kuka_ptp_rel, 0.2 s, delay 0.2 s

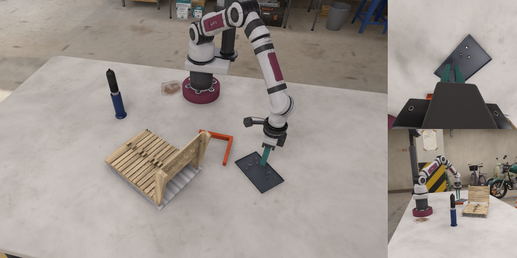R joints -39 52 83 -16 54 -53, 371 292 36, 0 -3 -100, 98 -19 1, 10. Camera 993 191 765, -69 -16 -70, -22 98 -1

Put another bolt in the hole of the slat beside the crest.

PTP_REL {A1 -0.01, A2 -0.02, A3 -0.04, A4 -0.02, A5 0.08, A6 -0.02}
